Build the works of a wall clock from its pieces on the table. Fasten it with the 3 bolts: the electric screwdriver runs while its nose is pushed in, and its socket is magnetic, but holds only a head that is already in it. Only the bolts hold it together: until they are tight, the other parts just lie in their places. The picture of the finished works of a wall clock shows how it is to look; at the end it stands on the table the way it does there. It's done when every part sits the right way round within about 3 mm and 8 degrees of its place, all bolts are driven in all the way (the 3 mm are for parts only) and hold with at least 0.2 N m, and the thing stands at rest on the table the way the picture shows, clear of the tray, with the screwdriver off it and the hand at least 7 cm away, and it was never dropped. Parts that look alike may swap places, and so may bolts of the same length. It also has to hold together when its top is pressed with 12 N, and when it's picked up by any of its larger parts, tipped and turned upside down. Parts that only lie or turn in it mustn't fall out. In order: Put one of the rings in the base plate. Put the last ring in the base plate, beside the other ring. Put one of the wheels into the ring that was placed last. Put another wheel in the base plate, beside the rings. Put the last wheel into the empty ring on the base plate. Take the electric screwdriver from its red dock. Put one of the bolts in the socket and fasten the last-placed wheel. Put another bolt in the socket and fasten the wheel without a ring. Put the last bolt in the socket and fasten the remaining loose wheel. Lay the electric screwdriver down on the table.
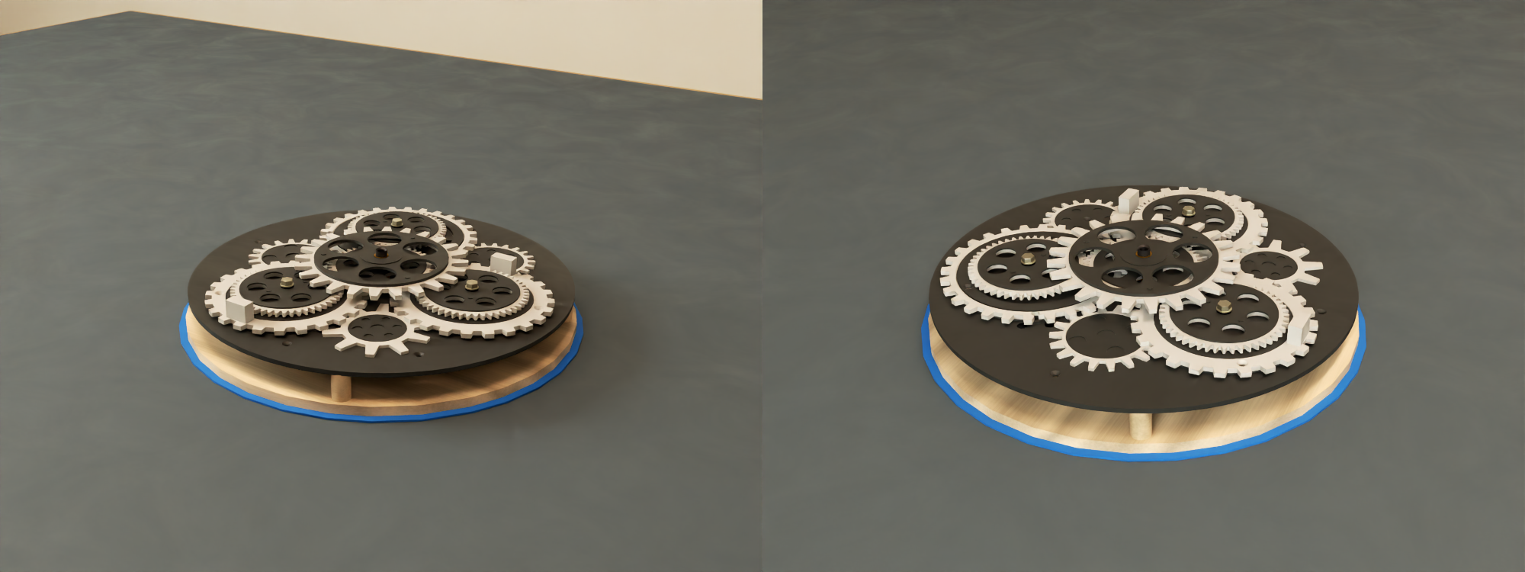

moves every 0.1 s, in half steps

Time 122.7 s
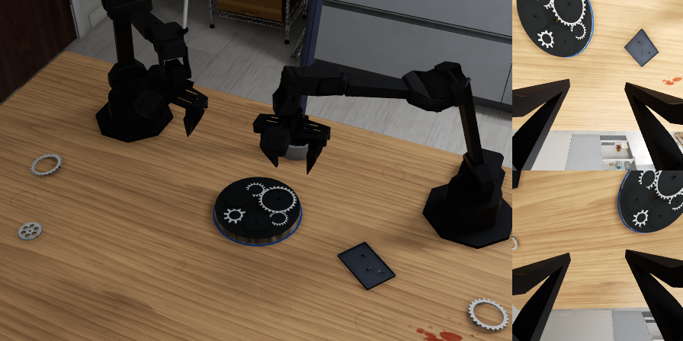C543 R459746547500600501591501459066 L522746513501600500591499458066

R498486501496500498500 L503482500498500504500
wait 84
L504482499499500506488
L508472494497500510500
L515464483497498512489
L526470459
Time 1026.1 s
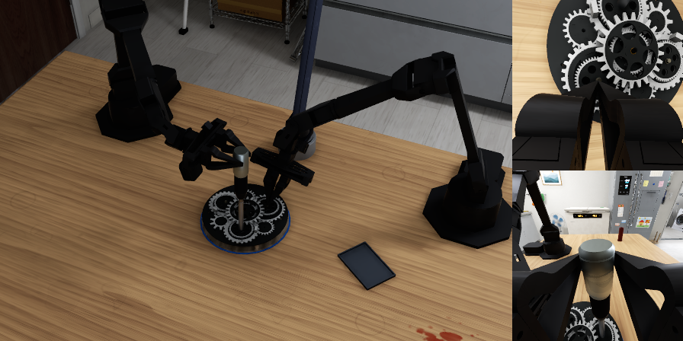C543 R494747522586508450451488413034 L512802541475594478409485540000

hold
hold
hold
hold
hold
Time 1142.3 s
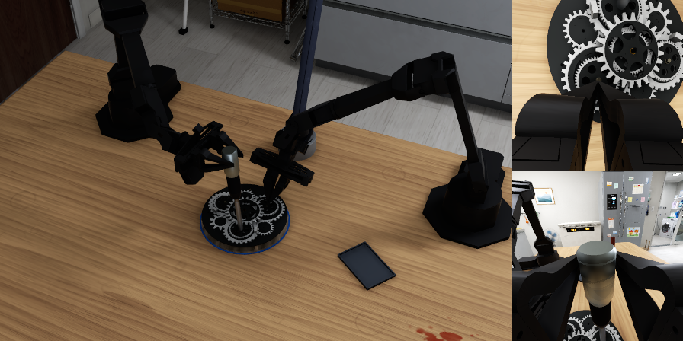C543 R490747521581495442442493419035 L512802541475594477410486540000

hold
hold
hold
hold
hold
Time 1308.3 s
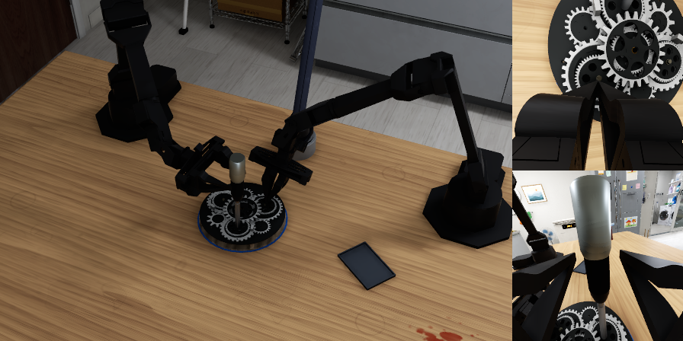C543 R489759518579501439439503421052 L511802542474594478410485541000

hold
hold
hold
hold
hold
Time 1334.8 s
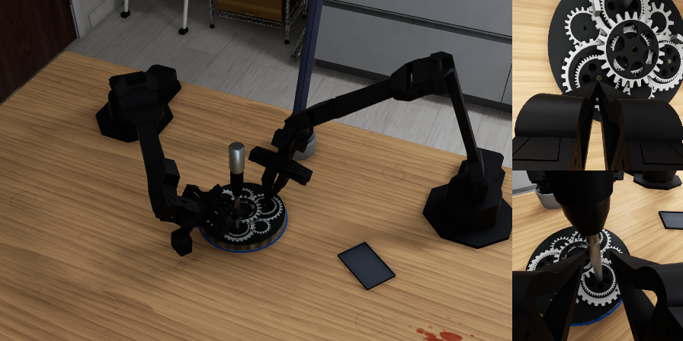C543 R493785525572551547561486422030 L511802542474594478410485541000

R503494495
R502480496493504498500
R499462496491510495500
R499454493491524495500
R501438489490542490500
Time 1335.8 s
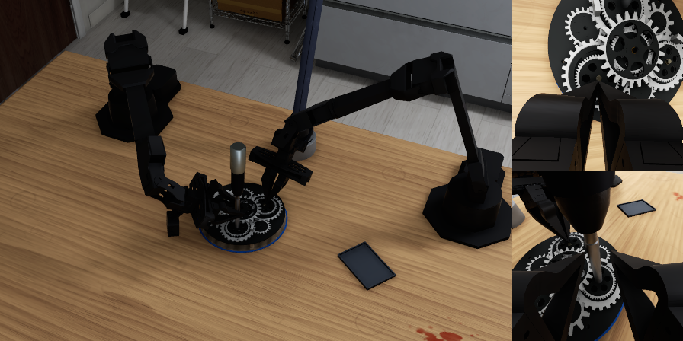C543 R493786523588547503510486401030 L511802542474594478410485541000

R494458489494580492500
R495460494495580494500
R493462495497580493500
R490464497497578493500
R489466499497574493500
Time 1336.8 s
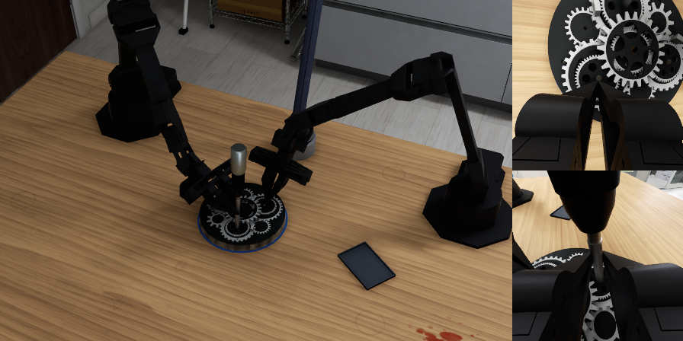C543 R490788522564546438435490425011 L511802542474594478410485541000

R499462498493506495500
hold
hold
R503460498493500495500
R505460493493498495500
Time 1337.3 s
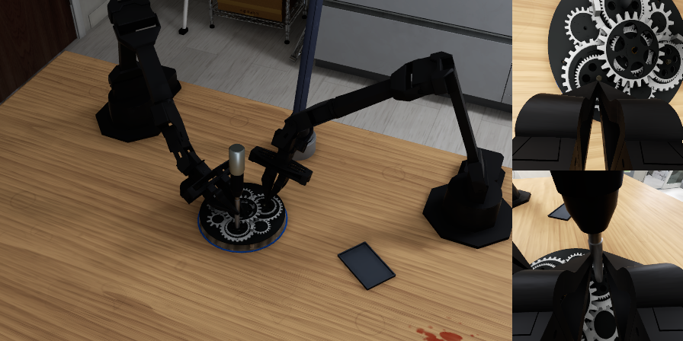C543 R490788522563546437434489426011 L511802542474594478410485541000

R505468491495490494500
R507476489495480494500
R510478487493466495500
R511478488493452495500
R513476490492442496500
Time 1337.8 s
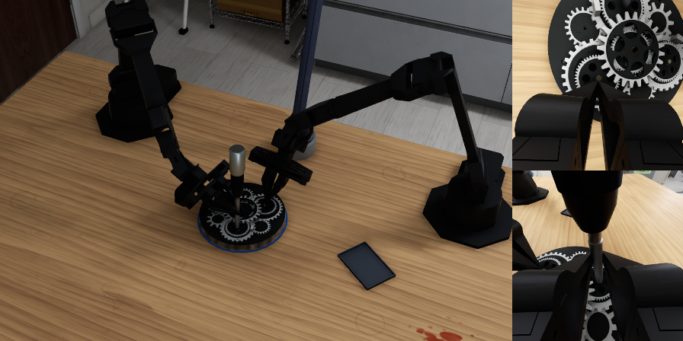C543 R490787522572545447446489417011 L511802542474594478410485541000

R512478493492434496500
R512478496492432496500
R510478497492430496500
R509478498492430496500
R507478499493430498500
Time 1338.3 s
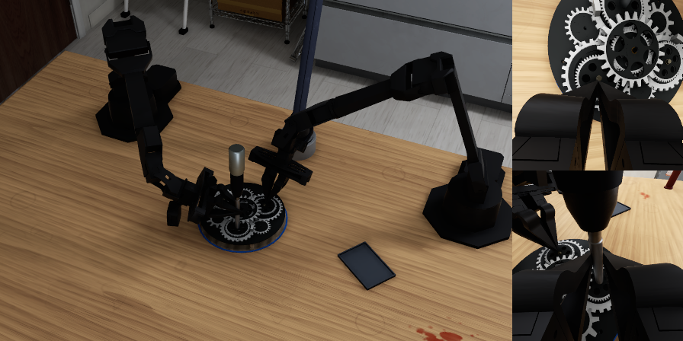C543 R492786522589543488493487401010 L511802542474594478410485541000

R506476501493430498500
R504476502493430498500
R504474502492432496500
R504474505492432496500
R502474503492436496500
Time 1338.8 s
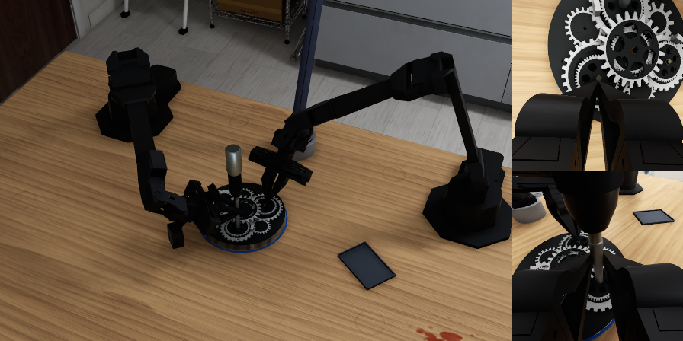C543 R493786524587543526535484408011 L511802542474594478410485541000

R501472504493442498500
R500474503495458497500
R500472500495474497500
R502472499
hold
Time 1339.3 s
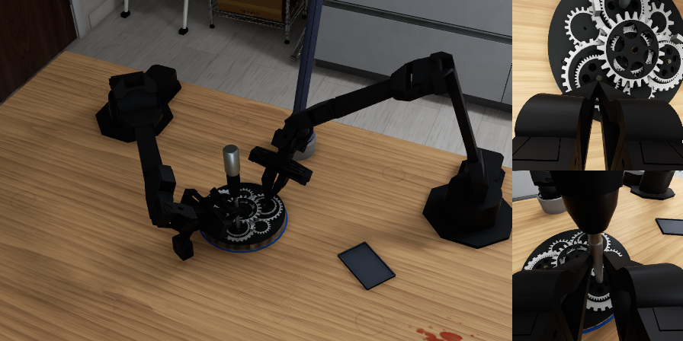C543 R493786525576543548559483421011 L511802542474594478410485541000

hold
hold
hold
hold
hold
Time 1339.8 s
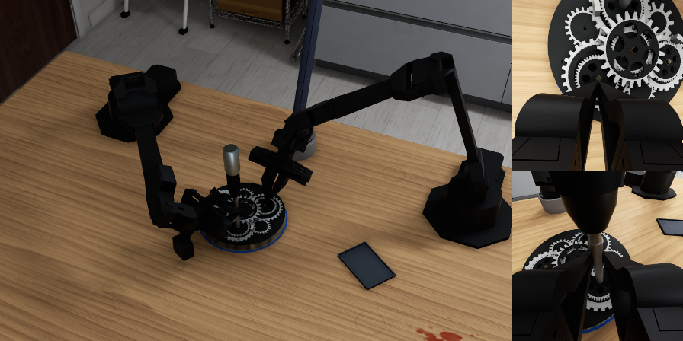C543 R493786525576543548560483422011 L511802542474594478410485541000

hold
hold
hold
hold
hold
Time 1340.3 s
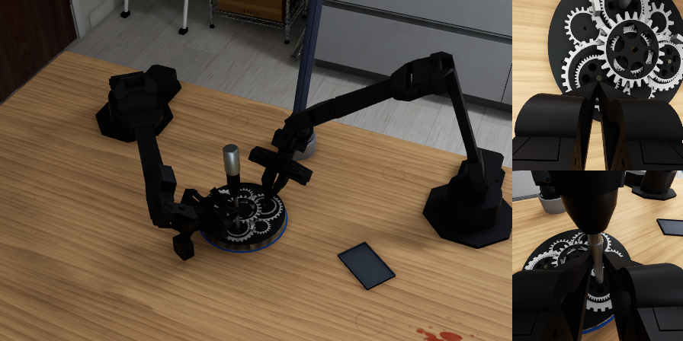C543 R493786525576543549560483422011 L511802542474594478410485541000

hold
hold
hold
hold
hold
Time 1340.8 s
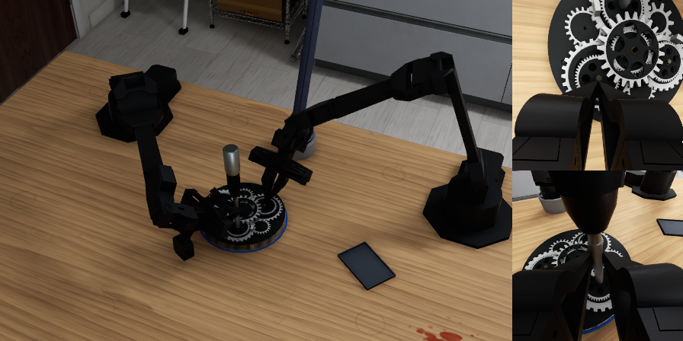C543 R493786525576543549560483422011 L511802542474594478410485540000

hold
hold
hold
hold
hold
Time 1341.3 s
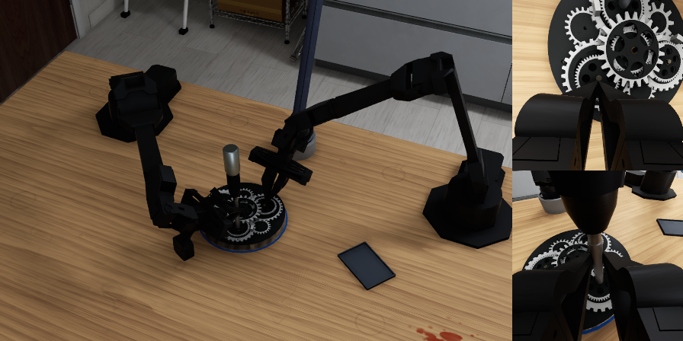C543 R493786525576543549560483422011 L511802542474594478410485540000

hold
hold
hold
hold
hold
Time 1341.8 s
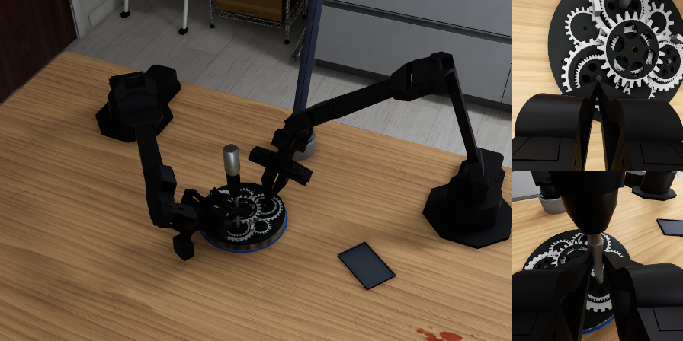C543 R493786525576543549560483422011 L511802542474594478410485540000

hold
hold
hold
hold
hold
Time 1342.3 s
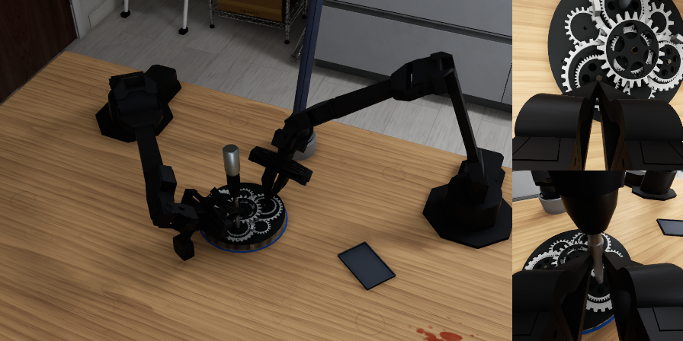C543 R493786525576543549560483422011 L511802542474594478410485540000

hold
hold
hold
hold
hold
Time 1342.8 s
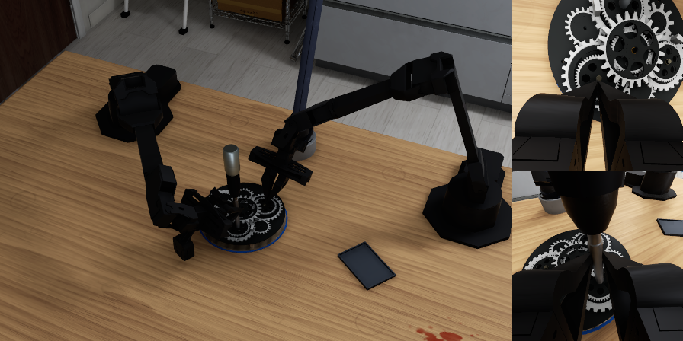C543 R493786525576543549560483422011 L511802542474594478410485540000

hold
hold
hold
hold
hold
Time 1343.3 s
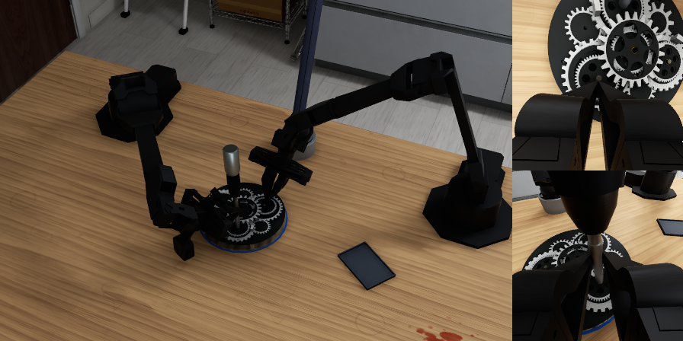C543 R493786525576543549560483422011 L511802542474594478410485540000

hold
hold
hold
hold
R501474494496500498519
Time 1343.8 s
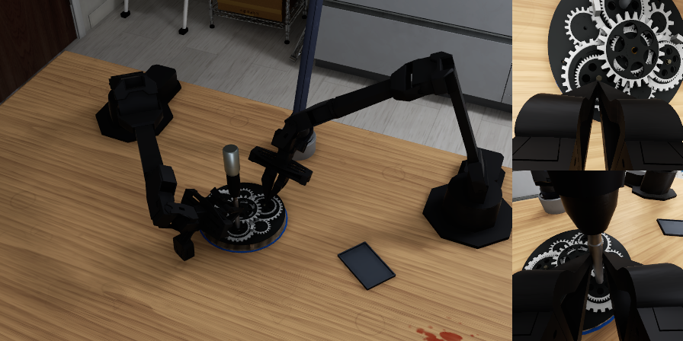C543 R493786525576543549560483422011 L511802542474594478410485540000

R501482494496500501500
R502490496
R500494497
R502490499494502499500
R502472496493506498500
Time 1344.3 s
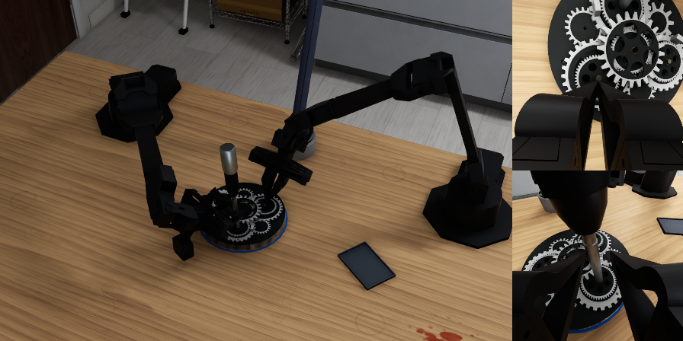C543 R493786525576544548560483422030 L511802542474594478410485540000

R502454496492514496500
R501440492491530495500
R499430486489548493500
R496432483491564492500
R495442484492574493500
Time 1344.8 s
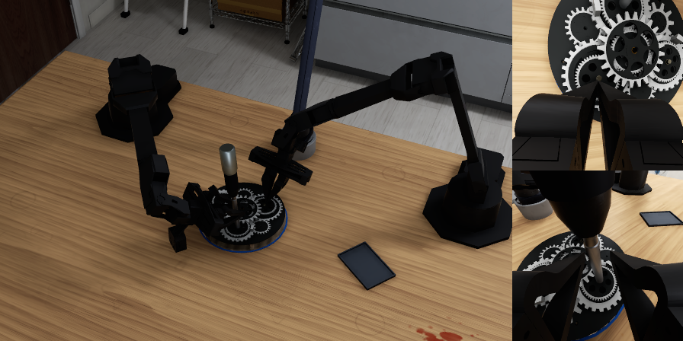C543 R493786524586543528538484409030 L511802542474594478410485540000

R494448487495578494500
R494452489497580493500
R493456491497580493500
R493460491499580493500
R492462493499578493500
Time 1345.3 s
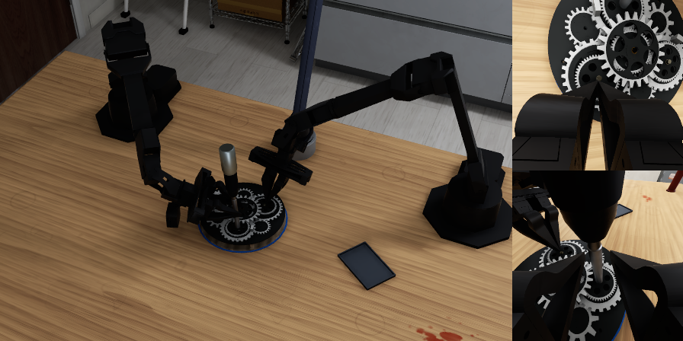C543 R492786522589541482486488402030 L511802542474594478410485540000

R492464493499578493500
R490466497499578493500
R489468499502574493500
R488470502503562495500
R490470503503548495470
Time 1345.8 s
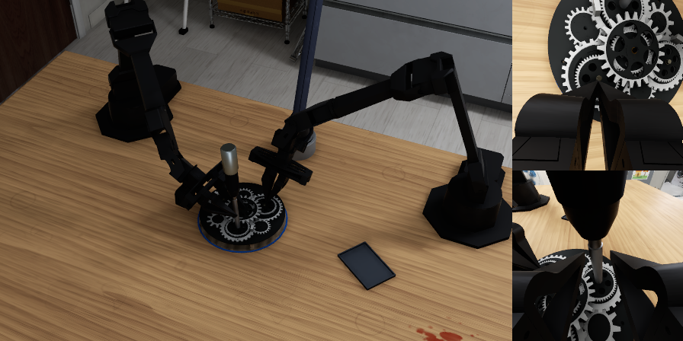C543 R490787522572541444442492419030 L511802542474594478410485540000

R494468502501532494500
hold
hold
hold
hold
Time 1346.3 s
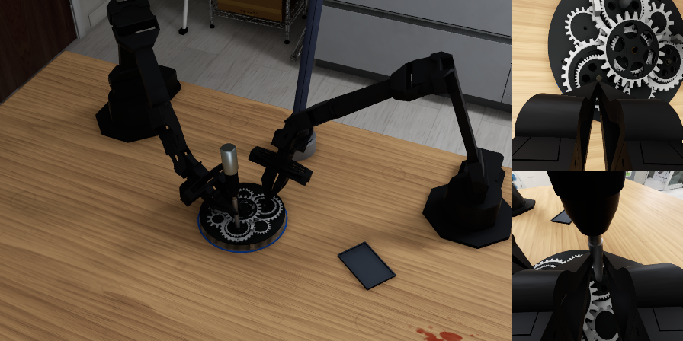C543 R489788522566542438433494426011 L511802542474594478410485540000

R500460497
R502464493
R504468489493496495500
R506474488493484495500
R507478487493472495500
